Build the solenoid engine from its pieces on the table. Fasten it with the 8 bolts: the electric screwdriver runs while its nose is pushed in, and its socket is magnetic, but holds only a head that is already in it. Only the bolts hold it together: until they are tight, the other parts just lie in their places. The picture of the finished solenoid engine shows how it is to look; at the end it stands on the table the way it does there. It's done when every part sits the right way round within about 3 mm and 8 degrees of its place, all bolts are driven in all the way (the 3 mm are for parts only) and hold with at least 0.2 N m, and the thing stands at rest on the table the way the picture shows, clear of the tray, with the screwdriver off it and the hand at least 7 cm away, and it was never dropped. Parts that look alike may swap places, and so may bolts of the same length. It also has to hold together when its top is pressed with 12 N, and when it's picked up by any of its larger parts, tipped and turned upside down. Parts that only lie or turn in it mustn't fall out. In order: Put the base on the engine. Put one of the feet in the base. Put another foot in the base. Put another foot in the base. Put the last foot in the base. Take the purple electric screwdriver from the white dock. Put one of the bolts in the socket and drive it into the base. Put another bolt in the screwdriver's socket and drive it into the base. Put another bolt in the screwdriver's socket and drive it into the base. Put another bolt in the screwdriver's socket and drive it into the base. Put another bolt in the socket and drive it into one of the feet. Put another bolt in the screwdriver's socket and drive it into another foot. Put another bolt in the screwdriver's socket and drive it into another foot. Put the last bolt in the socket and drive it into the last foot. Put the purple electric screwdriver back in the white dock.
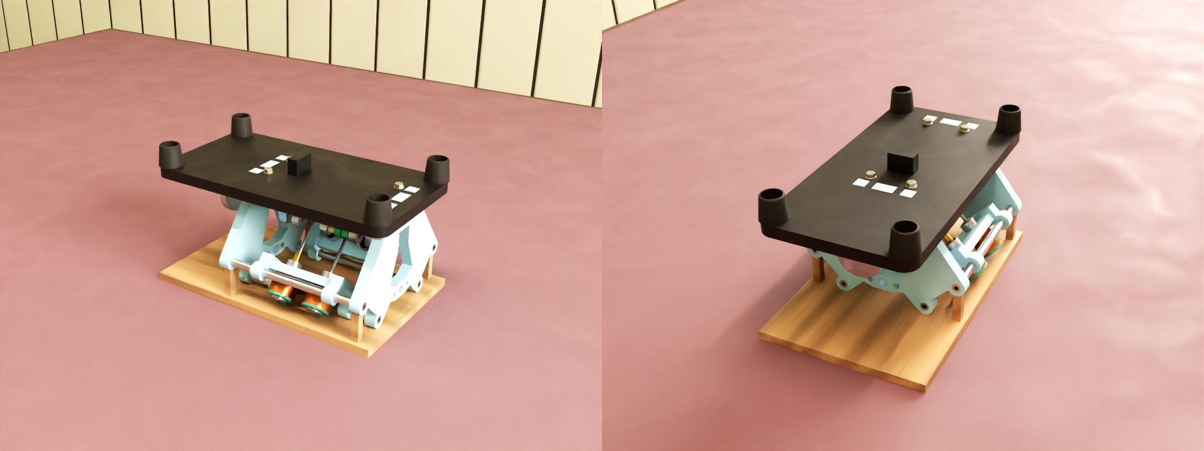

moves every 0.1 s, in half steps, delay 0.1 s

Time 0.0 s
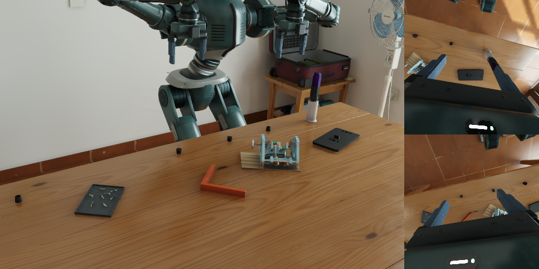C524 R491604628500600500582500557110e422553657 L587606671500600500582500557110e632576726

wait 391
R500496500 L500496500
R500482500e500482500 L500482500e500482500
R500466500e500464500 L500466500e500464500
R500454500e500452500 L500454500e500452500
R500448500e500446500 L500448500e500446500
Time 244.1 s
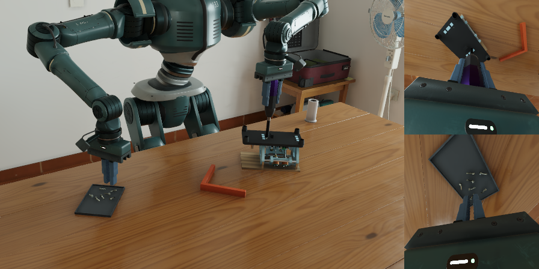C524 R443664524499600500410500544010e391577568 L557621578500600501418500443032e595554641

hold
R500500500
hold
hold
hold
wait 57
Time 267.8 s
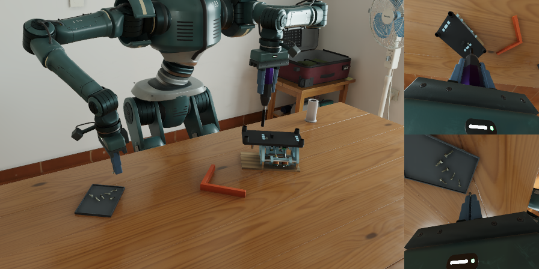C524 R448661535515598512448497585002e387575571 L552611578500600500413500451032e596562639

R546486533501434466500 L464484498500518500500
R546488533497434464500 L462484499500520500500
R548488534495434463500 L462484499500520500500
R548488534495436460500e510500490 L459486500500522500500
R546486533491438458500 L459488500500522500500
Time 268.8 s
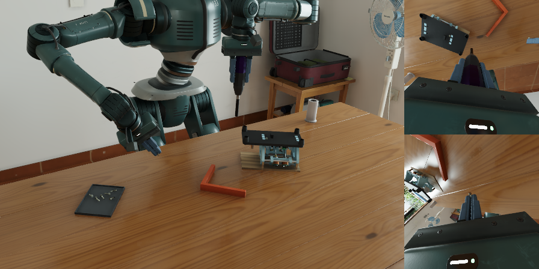C524 R475652554551575543426563477002e392579568 L530604578499600500401499490032e584557629

R544482527479450447500 L460488503500522500500
R545484525476454445500e516512488 L460490503500520500500
R546484528474458444500 L462492502500518500500
R547480531473460441500 L466494499500516500500
R546480533471462440500 L471498498500514500500
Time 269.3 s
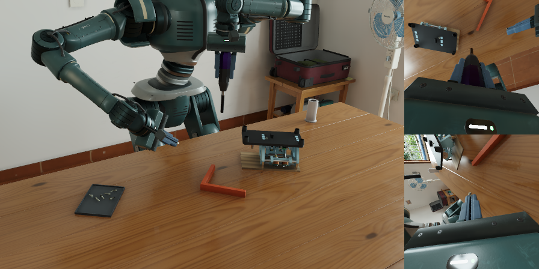C524 R488647561563555554484577439002e396583565 L519602579500600500400500509032e577556624

R544482532470466440500 L478500499500512500500
R542484531470470440500 L480502498500512500500
R543484529468472439500 L484504500500508500500
R543484529466476438500e520530493 L487508502500506500500
R543484529466480438500 L492510502
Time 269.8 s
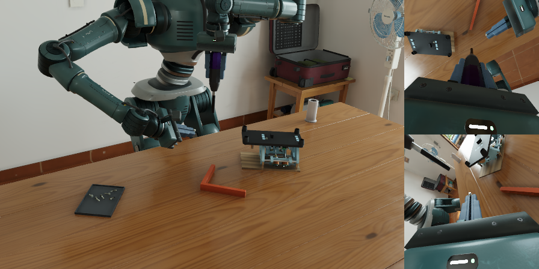C524 R499643569571535561540552424002e400590564 L513602578500600500402500519032e573557622

R541484530469482441500 L493508501500504500500
R535488527474488451500 L496504500
R529492521481492464500 L500504500
R521496516488496480500 L500506500
R512498511496498491500 L500506500
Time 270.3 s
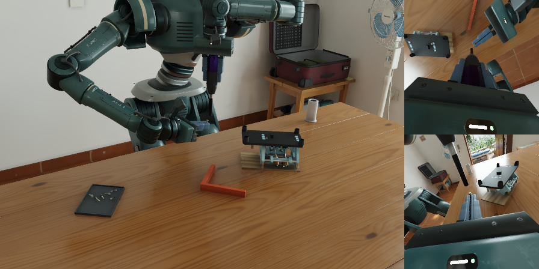C524 R511639577575515565565503424002e406600563 L512605578500600500402500522032e573559622

R503500506499500497500
hold
R500498500
hold
hold
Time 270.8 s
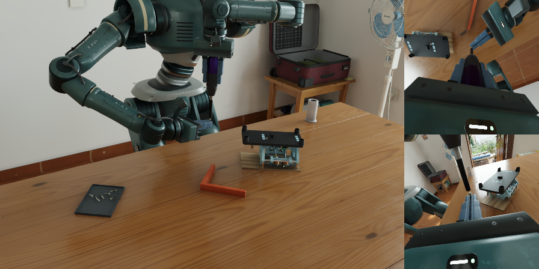C524 R512639578575514565565501424002e406600563 L512606578500600500402500522032e573559622

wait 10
L498500499
L497500496
L498502495
L499502497
L501502498500490500500
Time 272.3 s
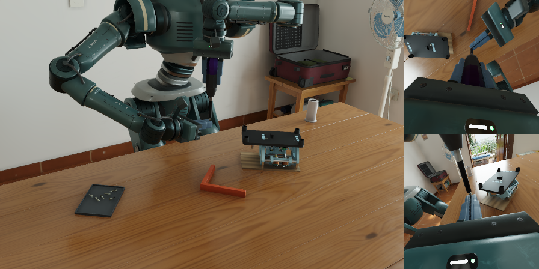C524 R512639578575514565565501424002e406600563 L511607578500600500402500522032e572559621

L501502498500474500500
L501500498500464500500
L500498500500460500500
L499498502500462500500
L498500499498462499500
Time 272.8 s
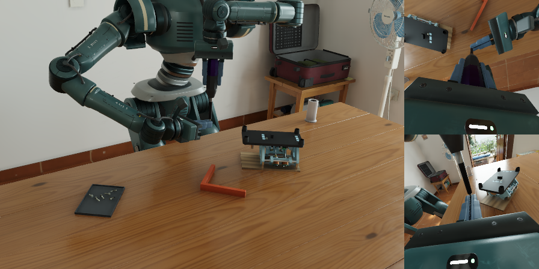C524 R512639578575514565565501424002e406600563 L511607578500600500400500490032e572559621

L498498499500462500500
L499498497500462500500
L500498500497462501500
L500498500497462501500
L500500500500462500500
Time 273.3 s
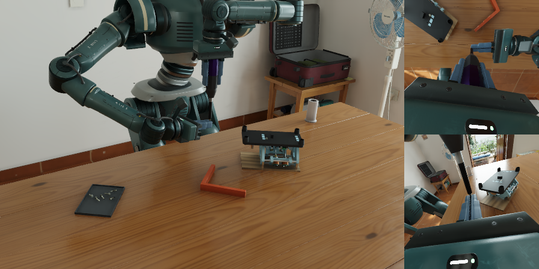C524 R512639578575514565565501424002e406600563 L511607578500600500411500454032e572557622

L499500497500462500500
L498498499500462500500
L500496500497462501500
L500496500497462501500
L501496498500462500500
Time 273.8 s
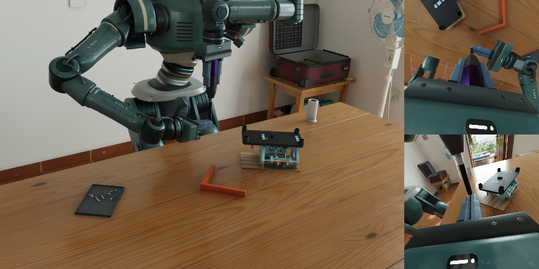C524 R512639578575513565565501424001e406600563 L511607578500600500431500428032e572557622

L501498498500462500500
L500498500498462499500
L500496500498462499500
L502496501498462499500
L501496498500462500500
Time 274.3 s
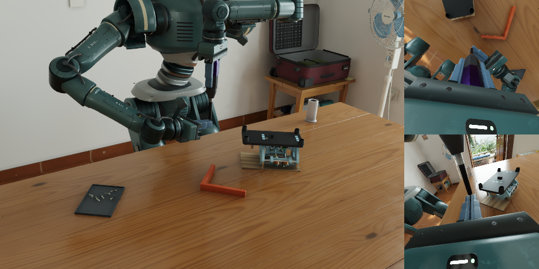C524 R512639578575513565565501424001e406600563 L511607577500600500462500407032e572555622

L500498500500462500500
L500498500498472499500
L500498500498488499500
hold
hold
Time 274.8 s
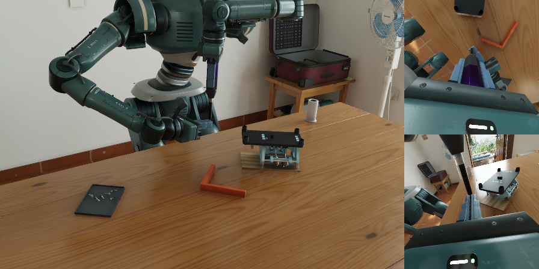C524 R512639578575514565565501424002e406600563 L511608577499600500485500401032e572554622

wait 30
R500500500498500499514
R500500500498500499508
hold
hold
hold
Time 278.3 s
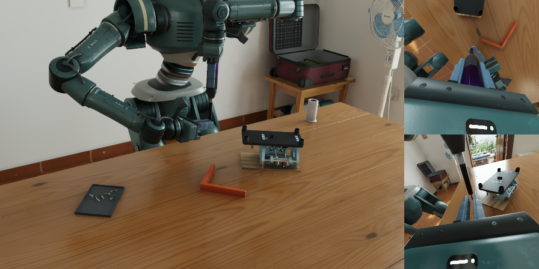C524 R512639578575514565565500424009e406600563 L511608577500600500485500401032e572554622

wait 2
R497500498
R494500494
R484500487500500504500 L499498502
R473502478498500508500 L501498503
R464506471494500515500 L511498501500504500500
R455512466490502522500 L525498500500508500500
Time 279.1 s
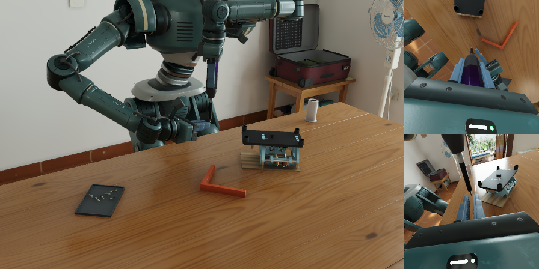C524 R507640574574518564565502424009e403596564 L511608578500600500485500401032e572554622

R448518462487502527500 L546500503500516500500
R445522460485502531500 L567500508500522500500
R446520458484504532500 L583500507500528500500
R445520460484506532500 L593502506500532500500
R445524463484506532500 L594504509500534500500
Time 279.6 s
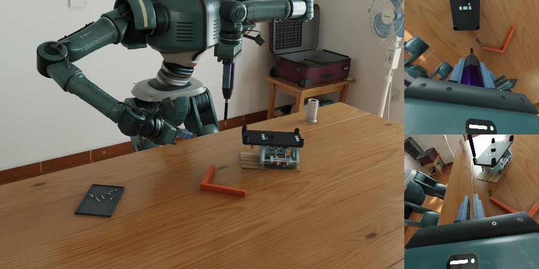C524 R492645563567546558561510421009e396587566 L529608579499600499465499406032e586556631

R445526463484506532500 L594504511500534500500
R445526460484506532500 L597502515501534498500
R446526458484506532500e491478504 L599504516501534498500
R445522460484508532500 L600504514500534500500
R446518461482508531500 L599502512500534500500
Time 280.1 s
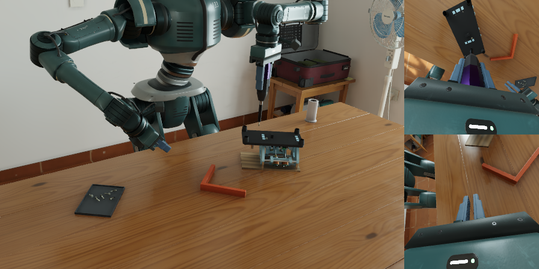C524 R477652552552573545552515416009e392581568 L556610582499600500436500423032e600560645

R446518461481508530500 L591502510500532500500
R447516459481510530500 L581504506500528500500
R446516458481510530500 L564512504501522498500
R444516457482510529500 L545518502501514498500
R442518456482510529500 L523518499498508499500
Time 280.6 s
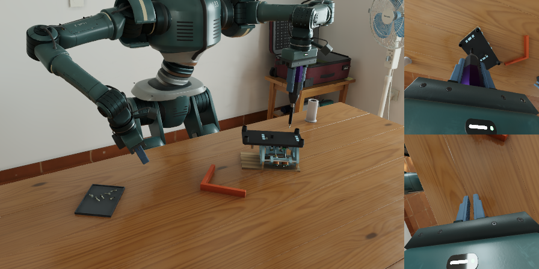C524 R462656540530592526540513409009e390579569 L578613584499600501419500442032e606563654

R442518456479510529500 L506514501
R445516455477510528500 L499508502500500500500
R448516457481510526500
R453518465483510522500
R464518475486508517500
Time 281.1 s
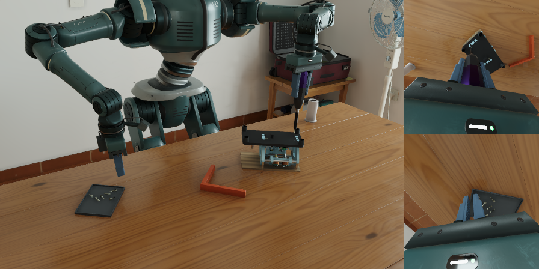C524 R447661529509599508529505404009e389578570 L580616584499600500418500443032e606564654

R477514485491504511500
R489512491
R497508498497500501500
hold
hold
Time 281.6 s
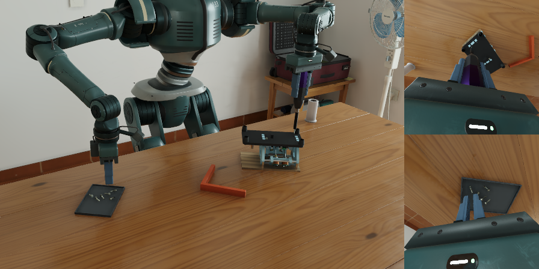C524 R442665525500600500525501403009e389579570 L580616584499600500418500443032e606564654

hold
hold
hold
L500498500
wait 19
L499502502
L501506503
L502508501
L500508500
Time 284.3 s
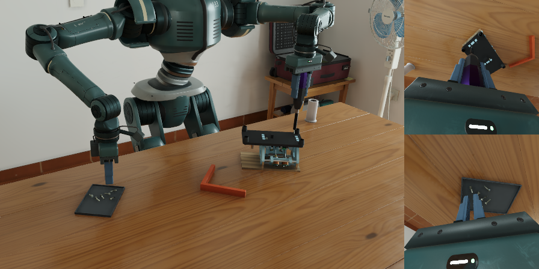C524 R442664525500600500525500403009e389579570 L580617584499600500418500443032e607565655

L498508499
L498510499
L500510500
L500498500
hold
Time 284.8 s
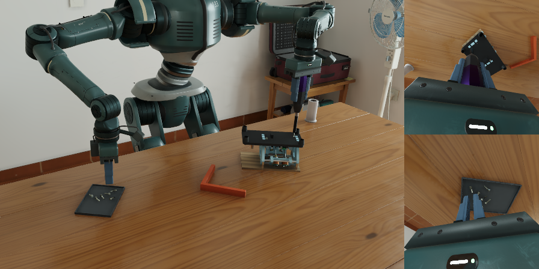C524 R442664525500600500525500403009e389579570 L580619584500600500418500443032e607566654

hold
hold
hold
hold
hold
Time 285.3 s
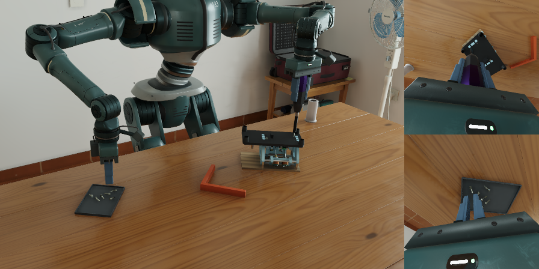C524 R442664525500600500525500403009e389579570 L580619584500600500418500443032e607566654

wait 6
L501500503
hold
hold
L500498500
L503498499
L501500498
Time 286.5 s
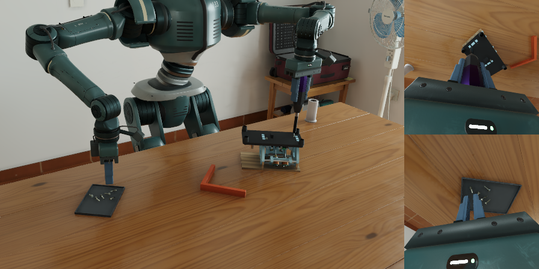C524 R442664525500600500525500403009e389579570 L580619585499600500418499443032e607566655

hold
hold
hold
L502500501
L500504500
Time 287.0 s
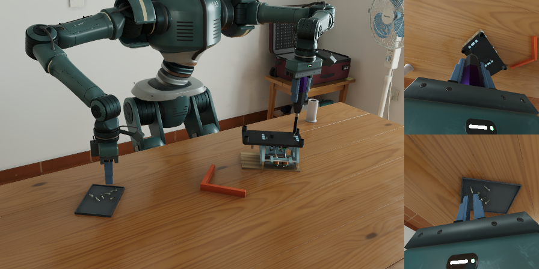C524 R442664525500600500525500403009e389579570 L580620584499600500418499443032e607566655

L500506500
L500504500
L501504498
hold
L500498500
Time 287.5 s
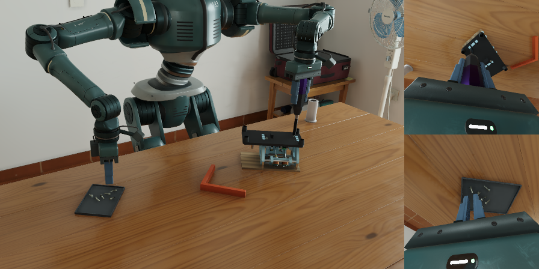C524 R442664525500600500525500403009e389579570 L580621584499600500418499443032e607567654

hold
hold
hold
hold
hold
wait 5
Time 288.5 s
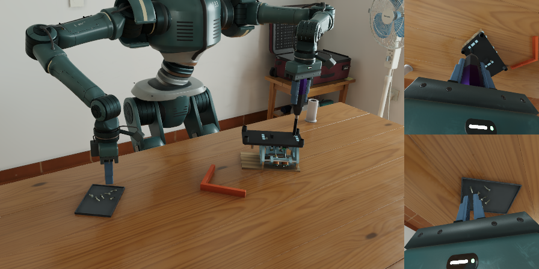C524 R442664525500600500525500403009e389579570 L580621584499600500418499443032e607567655

hold
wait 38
R502502501
R506508501500498500500
R512514502500494500500
R517518503500492500500
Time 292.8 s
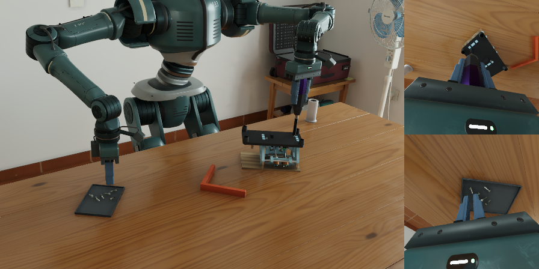C524 R443666525500600500526500404009e390580569 L580621584499600500418499443032e607567655

R516518504500494500500
R511518504500496500500
R506516501
R503514499
R500510500
